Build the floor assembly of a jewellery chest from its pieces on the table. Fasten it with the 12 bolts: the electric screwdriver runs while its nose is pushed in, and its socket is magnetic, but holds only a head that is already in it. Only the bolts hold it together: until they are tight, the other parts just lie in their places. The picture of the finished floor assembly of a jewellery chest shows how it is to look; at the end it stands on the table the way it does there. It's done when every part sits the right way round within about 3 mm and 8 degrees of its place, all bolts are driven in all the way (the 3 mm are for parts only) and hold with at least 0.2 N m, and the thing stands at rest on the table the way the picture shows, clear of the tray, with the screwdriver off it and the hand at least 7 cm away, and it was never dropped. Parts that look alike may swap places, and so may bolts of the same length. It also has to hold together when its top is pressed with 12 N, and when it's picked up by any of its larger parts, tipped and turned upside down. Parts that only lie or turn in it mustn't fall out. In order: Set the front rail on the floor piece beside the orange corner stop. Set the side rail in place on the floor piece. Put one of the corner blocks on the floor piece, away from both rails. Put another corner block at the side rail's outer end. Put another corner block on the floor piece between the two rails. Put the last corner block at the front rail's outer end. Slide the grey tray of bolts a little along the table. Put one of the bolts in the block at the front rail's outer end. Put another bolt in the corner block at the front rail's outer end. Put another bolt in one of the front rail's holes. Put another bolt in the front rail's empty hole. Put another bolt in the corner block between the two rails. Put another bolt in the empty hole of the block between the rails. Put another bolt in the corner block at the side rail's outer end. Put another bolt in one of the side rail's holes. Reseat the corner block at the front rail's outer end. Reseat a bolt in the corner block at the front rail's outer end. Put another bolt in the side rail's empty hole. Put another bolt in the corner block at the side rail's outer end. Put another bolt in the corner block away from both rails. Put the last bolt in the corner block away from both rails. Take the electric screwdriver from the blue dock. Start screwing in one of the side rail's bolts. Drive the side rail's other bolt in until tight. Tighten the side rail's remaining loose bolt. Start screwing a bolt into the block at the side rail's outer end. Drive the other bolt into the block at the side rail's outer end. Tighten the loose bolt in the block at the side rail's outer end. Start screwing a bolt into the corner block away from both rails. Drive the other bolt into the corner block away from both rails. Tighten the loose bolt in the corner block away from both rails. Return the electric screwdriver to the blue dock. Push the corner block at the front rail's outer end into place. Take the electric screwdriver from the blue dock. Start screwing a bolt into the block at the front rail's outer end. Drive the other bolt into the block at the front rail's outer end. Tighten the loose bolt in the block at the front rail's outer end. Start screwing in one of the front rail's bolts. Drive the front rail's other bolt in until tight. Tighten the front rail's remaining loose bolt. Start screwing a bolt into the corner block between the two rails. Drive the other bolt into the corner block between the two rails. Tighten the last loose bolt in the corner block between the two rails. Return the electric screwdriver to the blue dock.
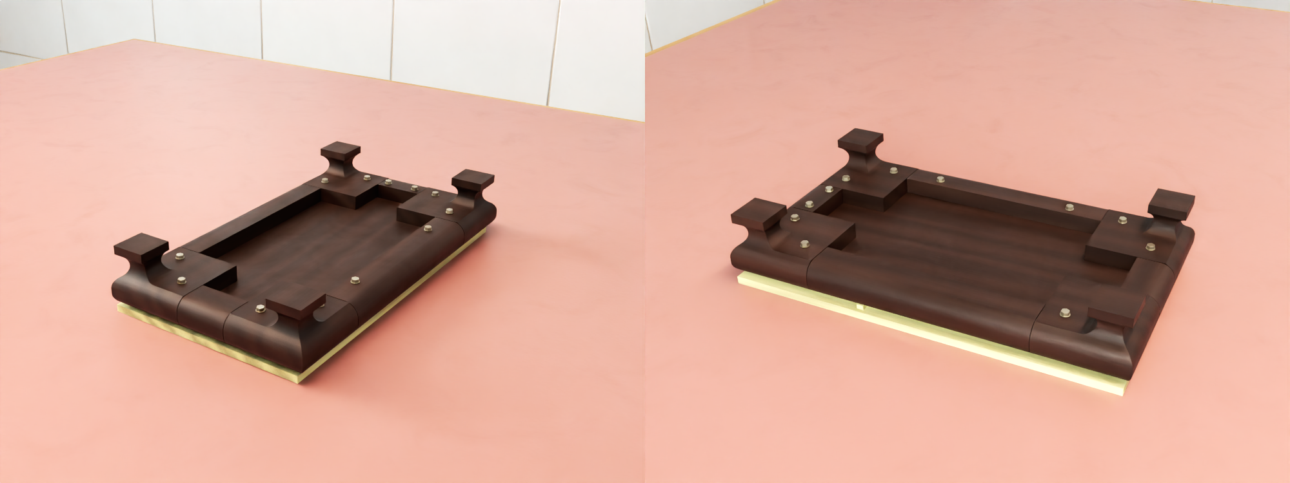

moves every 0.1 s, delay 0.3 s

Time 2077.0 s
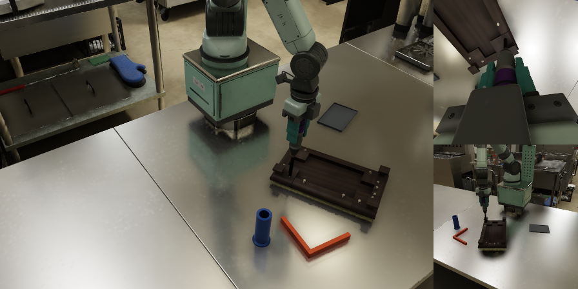C540 R554673462500600500428499431033e512551491

R501494499
hold
R501498499501500500500
R501498499
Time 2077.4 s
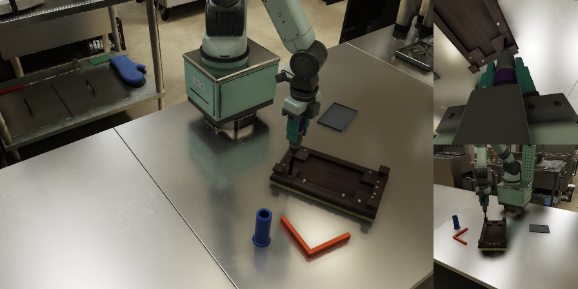C540 R554671462500600500428500431033e511550492

R501499499501500499500
R500500499e495502497
R499499499
R499497500
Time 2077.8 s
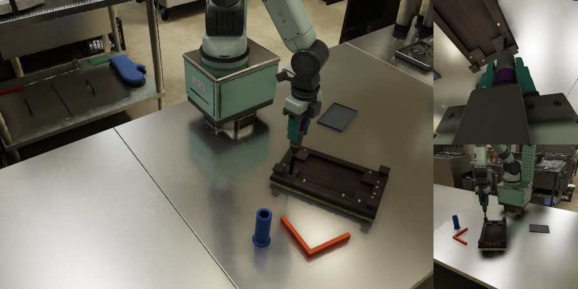C540 R555671462501600501428501431033e511550491

R499496500
R499495500
R500493500
R500492499
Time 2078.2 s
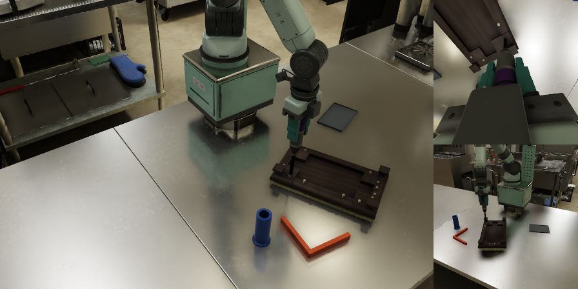C540 R554670461501600501428501431033e509551491

R500492499
R500492498501500500500
R501493498
hold
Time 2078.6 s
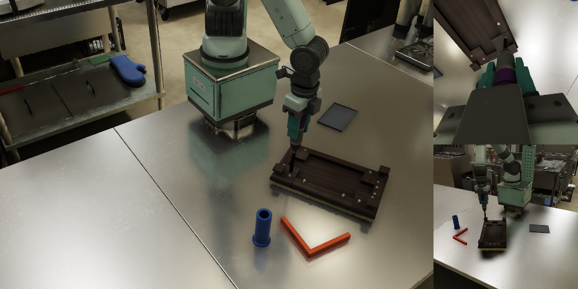C540 R554667461501600501428501431033e509549493

hold
hold
hold
hold
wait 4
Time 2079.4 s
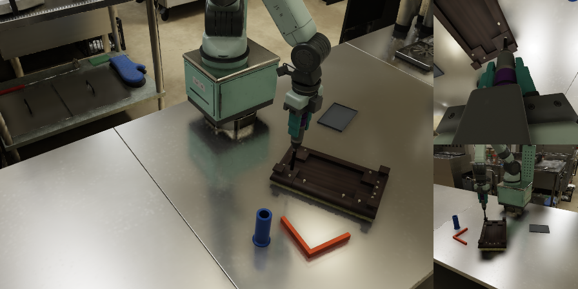C540 R554666461501600502428502431033e508549493

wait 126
R500499502
R499499505
R497499512
R495499519
R494500521
R494502517501500500500
R496502510
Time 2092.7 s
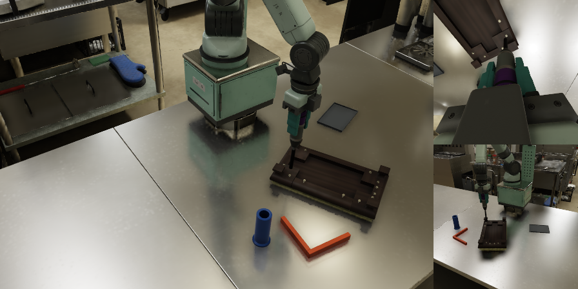C540 R553666466501600502428502431033e508547496

R499500504
R500499501
hold
hold
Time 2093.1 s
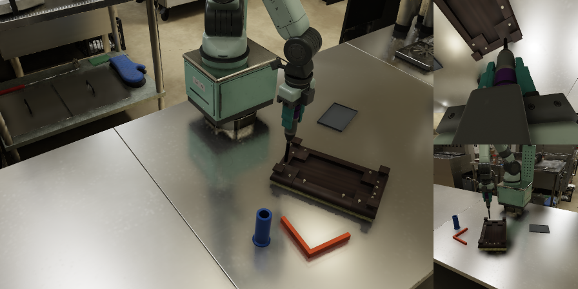C540 R551667471501600502428502431033e508545499

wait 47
R500500500
R500502501
R499504501
R499506501
R499507501
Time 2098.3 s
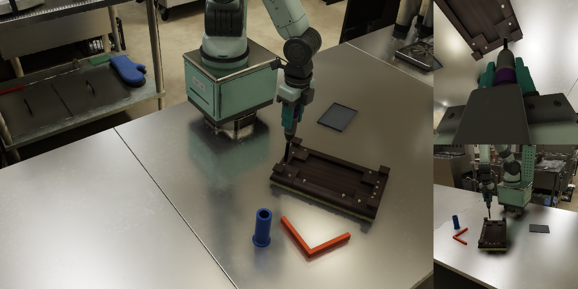C540 R551667471501600502428502431033e508546498

R500505501
R500503501
hold
R500500501
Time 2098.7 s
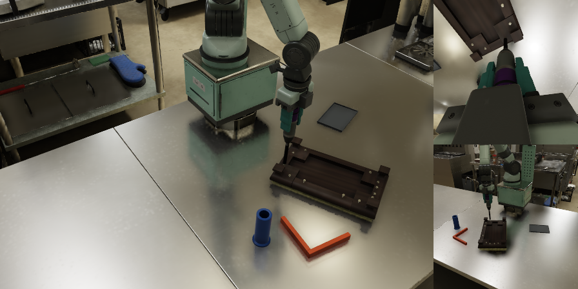C540 R551670471501600502428502431033e509547497

R500500501499501500500
hold
R500500501499500501500
hold
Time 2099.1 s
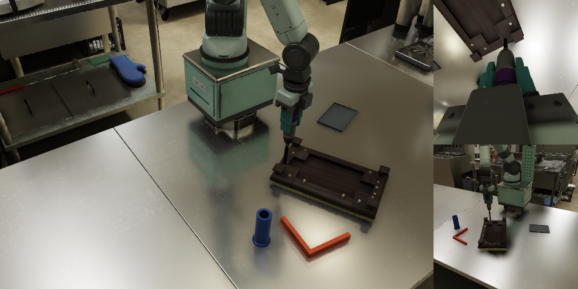C540 R551671472501600502427502431033e510547497

hold
R500500500
R501501501499500500500
hold
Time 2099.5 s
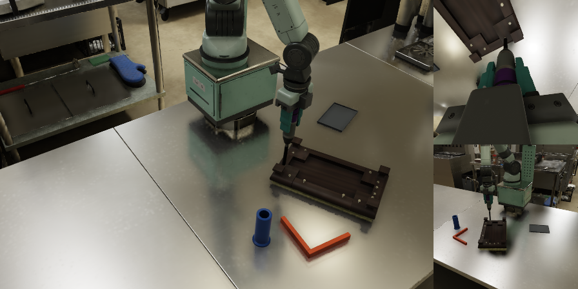C540 R551671472500600501427501431033e511547497

R500502501
R500504501
R500505501
R500505501
